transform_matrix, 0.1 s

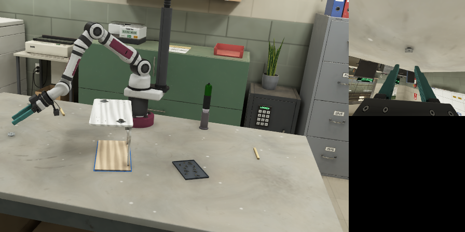R 381 -434 73, 40 -71 -58, 84 53 -6, 42. Camera 1778 473 669, -94 -15 -32, -19 98 9
matrix: -0.356 0.844 0.401 0.381 0.466 0.533 -0.706 -0.434 -0.810 -0.065 -0.583 0.073; gripper: 0.042

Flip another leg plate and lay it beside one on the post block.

matrix: -0.358 0.843 0.401 0.382 0.465 0.534 -0.706 -0.434 -0.810 -0.066 -0.583 0.072; gripper: 0.037
